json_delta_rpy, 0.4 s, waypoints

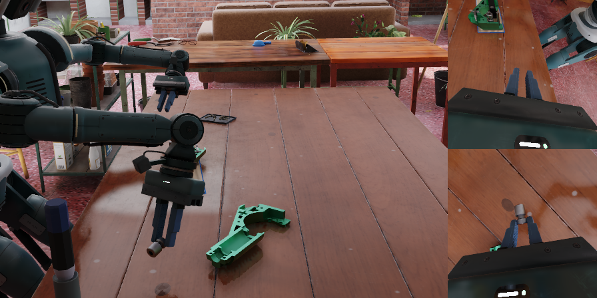R 489 -469 69, -20 -34 -92, -86 52 0, 21. L 373 375 87, -20 -80 -57, -97 24 0, 15. Base. Camera 654 -1425 591, -5 94 -34, 100 4 -2

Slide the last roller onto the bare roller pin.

{"right": {"position": {"x": -28.3, "y": 144.0, "z": 8.0}, "rotation": {"roll": 10.0, "pitch": -5.6, "yaw": -7.4}, "grip": 0.00}, "left": {"position": {"x": -0.3, "y": 0.0, "z": 0.1}}, "base": {"forward": -0.1, "left": -0.2, "turn_left": 0.0}}
